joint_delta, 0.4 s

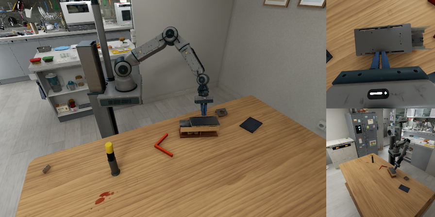R joints -7 57 -40 94 16 29 64, 581 -284 121, 1 -44 -90, -100 3 -3, 6. Torso joints 571. Base. Camera 246 -1139 811, 6 81 -59, 100 -9 -2

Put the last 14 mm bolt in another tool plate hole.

R502502502499501498499494
